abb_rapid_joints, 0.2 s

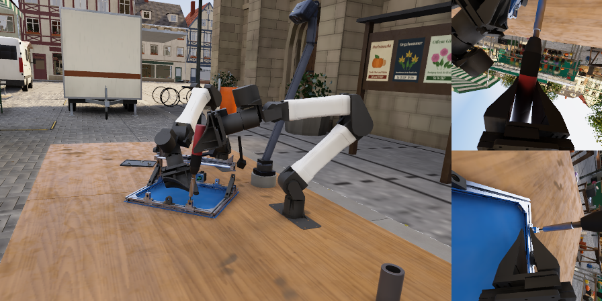R joints 45 34 98 4 56 78, 334 154 56, 1 80 -61, 34 57 75, 13. L joints 18 -44 142 10 90 0, 350 204 201, 90 -30 -31, 31 95 0, 31. Camera 655 1112 408, -39 -90 -21, -92 39 5
T_ROB_R: MoveAbsJ [44.6,34.4,98.2,4.4,55.9,78.4], vmax, fine, tool0;
T_ROB_R: g_MoveTo 13.4;
T_ROB_L: MoveAbsJ [18.2,-43.9,142.0,10.3,89.8,0.2], vmax, fine, tool0;
T_ROB_L: g_MoveTo 31.0;

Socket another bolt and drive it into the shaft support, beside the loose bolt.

T_ROB_L: g_MoveTo 21.0;
